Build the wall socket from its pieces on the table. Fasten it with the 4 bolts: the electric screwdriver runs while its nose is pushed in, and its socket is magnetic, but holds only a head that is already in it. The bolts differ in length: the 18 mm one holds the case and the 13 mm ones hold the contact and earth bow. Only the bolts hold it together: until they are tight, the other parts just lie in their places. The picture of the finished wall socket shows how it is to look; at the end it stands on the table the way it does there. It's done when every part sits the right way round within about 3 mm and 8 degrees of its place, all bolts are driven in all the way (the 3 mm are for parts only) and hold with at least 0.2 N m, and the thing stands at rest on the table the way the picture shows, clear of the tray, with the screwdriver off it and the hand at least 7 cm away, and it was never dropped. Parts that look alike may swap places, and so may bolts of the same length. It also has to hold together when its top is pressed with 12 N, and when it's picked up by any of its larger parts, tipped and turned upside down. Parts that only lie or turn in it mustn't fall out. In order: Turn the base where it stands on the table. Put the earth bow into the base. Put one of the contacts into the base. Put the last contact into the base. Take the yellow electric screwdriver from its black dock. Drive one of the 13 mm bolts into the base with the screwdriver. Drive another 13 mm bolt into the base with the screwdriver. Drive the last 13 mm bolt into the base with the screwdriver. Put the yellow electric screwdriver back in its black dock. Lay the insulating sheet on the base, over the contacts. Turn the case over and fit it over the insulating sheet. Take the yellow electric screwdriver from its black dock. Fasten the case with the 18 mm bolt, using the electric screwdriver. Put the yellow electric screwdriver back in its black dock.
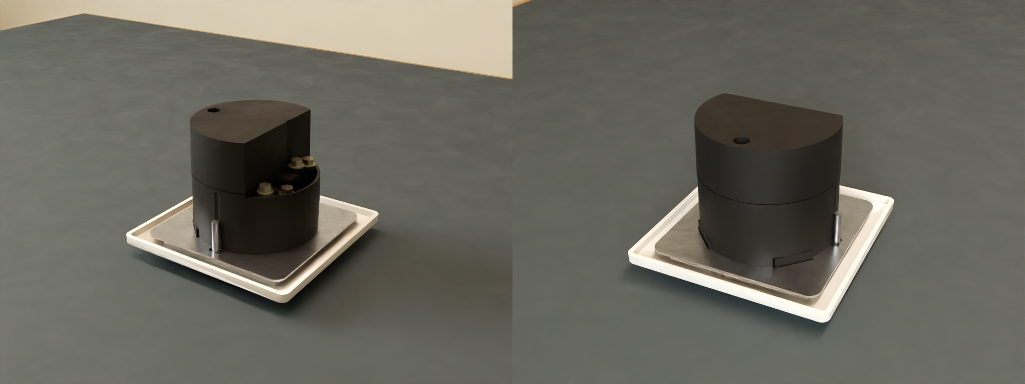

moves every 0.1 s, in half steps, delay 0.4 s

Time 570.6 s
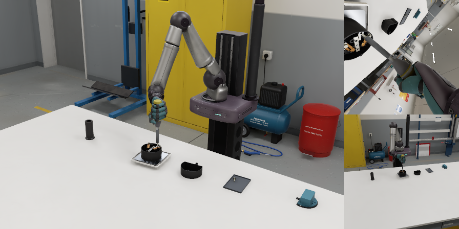C523 R478666637445506417583514446000t537565602i520534573m505533572r491528568l479528567e512575714

R500506500t497508495
R501506501
R501506501t497508496m501512484
hold
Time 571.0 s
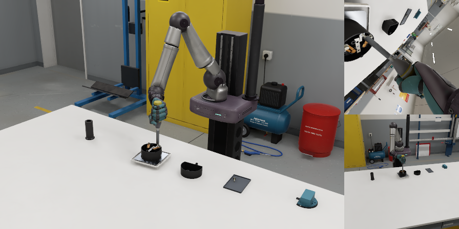C523 R478667636445506417583514446000t537566601i520534572m505533572r491528568l479528567e511575713

R501502501l498513479
R501498501
hold
Rm500512485
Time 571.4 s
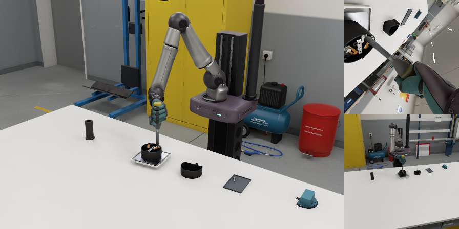C523 R478669636445506417583514446000t537566601i520534572m506533572r491528568l480528567e510576713

hold
hold
hold
Rm499512485
hold
hold
hold
hold
hold
Ri501508482
hold
hold
hold
Rt497509494i502508482
Rm500512485
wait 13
Rm501512485
hold
Rt498508495i503508482
hold
Rm500512485
hold
hold
Rr498515485
Ri502508482
hold
Rm499512485
hold
hold
Rr498514484
hold
hold
hold
hold
Rr499514484
R501500501
R501504501
R501506501m500512485
R501508501
hold
hold
hold
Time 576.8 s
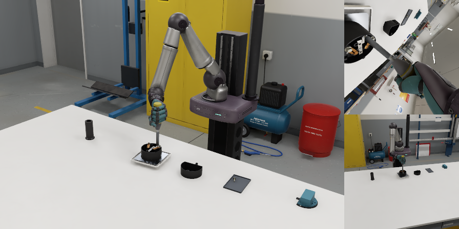C523 R478669636445506417583514446000t537565602i520534572m505533572r491529569l479528567e510576713

R503506503
hold
hold
Rt497508495
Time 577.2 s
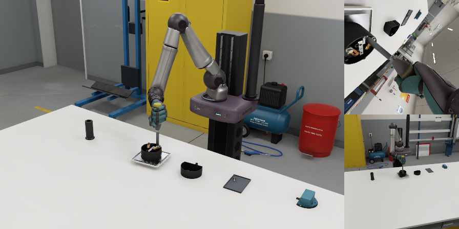C523 R478670636445507417583514446000t537565602i520534572m505533572r491529569l479528567e509577713

R503506503
hold
hold
hold
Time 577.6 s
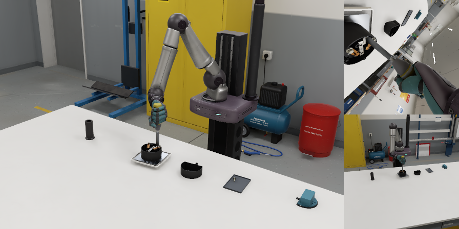C523 R478670636445507417583514446000t537565602i520534573m505533572r491529569l479528567e509577712

Rr498514483
R500506503i501508482
hold
hold
